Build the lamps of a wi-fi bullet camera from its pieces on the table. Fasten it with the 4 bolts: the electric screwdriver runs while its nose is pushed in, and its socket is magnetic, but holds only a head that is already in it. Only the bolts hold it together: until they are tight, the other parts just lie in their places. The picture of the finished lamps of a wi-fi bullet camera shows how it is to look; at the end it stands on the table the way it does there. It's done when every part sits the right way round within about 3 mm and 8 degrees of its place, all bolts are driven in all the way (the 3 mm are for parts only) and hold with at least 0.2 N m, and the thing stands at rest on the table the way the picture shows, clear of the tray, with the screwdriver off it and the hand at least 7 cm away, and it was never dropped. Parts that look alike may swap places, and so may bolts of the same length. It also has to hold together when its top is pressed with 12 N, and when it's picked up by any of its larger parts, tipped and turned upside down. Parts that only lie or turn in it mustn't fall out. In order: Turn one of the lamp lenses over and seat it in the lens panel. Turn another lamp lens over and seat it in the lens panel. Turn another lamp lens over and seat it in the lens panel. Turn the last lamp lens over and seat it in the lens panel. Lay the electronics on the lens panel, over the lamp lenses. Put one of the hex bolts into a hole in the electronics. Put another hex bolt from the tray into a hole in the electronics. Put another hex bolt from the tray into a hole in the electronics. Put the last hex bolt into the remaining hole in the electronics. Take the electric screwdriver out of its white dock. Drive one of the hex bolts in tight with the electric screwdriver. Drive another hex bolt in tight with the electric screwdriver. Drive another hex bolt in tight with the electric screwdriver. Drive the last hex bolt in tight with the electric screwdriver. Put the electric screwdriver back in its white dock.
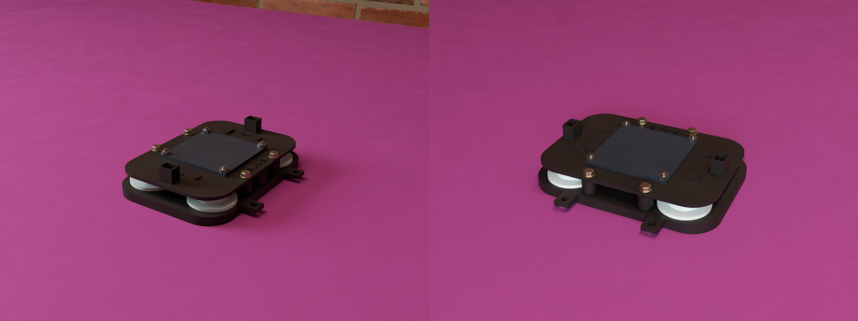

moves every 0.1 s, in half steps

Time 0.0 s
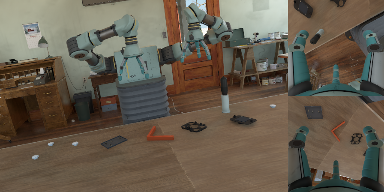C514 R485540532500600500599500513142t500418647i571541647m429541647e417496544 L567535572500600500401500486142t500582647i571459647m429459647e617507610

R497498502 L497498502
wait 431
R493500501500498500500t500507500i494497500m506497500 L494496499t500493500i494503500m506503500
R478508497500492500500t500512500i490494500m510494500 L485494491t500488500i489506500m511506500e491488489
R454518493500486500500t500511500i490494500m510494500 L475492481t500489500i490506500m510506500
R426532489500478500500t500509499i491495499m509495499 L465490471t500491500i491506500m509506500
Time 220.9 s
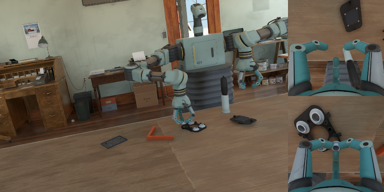C514 R534611536500600500408500539018t500483632i515508632m485508631e478541576 L622579544500600500421500439044t500530633i526485632m474485632e684512577

hold
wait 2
Rm502499499
hold
hold
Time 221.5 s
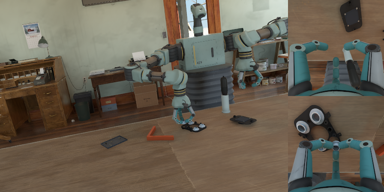C514 R534611536500600500408500539017t500483632i515508632m485508632e478541576 L622579544500600500421500439044t500530633i526485632m474485632e684512577

R506506501
R512518499i498500500
R513526497
R512526499
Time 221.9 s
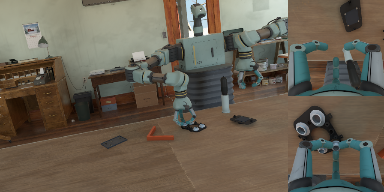C514 R535614536500600500408500539017t500483632i514508632m485508632e479543576 L622579544500600500421500439044t500530633i526485632m474485632e684512577

R507520499
R504516502i498499499
hold
Rt500501500
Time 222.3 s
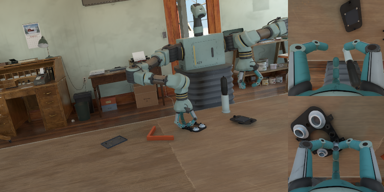C514 R536617536500600500408500539016t500484632i514508632m486508631e479544575 L622579544500600500421500439044t500530633i526485632m474485632e684512577

R501502502
Rt500501500
R501502502t500500499i499500500m501500500
Rt500497501i503502501m498502501
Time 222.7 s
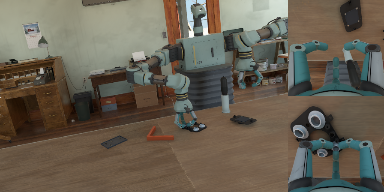C514 R536617536500600500408500539017t500484632i514508632m485508631e480544575 L622579544500600500421500439044t500530633i526485632m474485632e684513577

Rt500493501i506504501m495503501
Ri506504501m494503501
Rt500494501i505503501m495503501
hold
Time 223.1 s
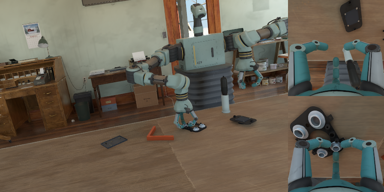C514 R536617536500600500408500539029t500477632i519511632m481510631e480544575 L622579544500600500421500439044t500530633i526485632m474485632e684513577

Rt500499500
Rm497502502
Rm499501501
hold
Ri501501501
hold
hold
Ri502501501
hold
hold
hold
hold
hold
Rm499500501
hold
hold
Ri501501501
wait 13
Rm498501501
hold
hold
hold
hold
hold
hold
Rm499500501
hold
hold
hold
hold
hold
hold
hold
hold
hold
Ri501501501
Rm500500501
hold
hold
hold
Ri500501501
hold
hold
hold
hold
hold
hold
hold
hold
hold
hold
hold
R501498502 L504498505
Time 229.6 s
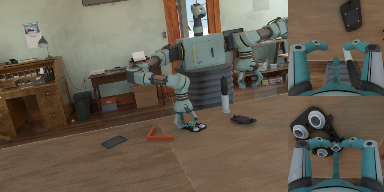C514 R536617536500600500408500539031t500476632i520512633m480512633e480544575 L622579544500600500421500439044t500530633i526485632m474485632e684512577

R501482502 L511496514
R506462501500496500500t500497500i503502500m497502500 L524496527
R530440497500488500500t500490502i511506503m489506503 L540494548
R560424489498476501500t500487508i517509513m483510513 L555496567
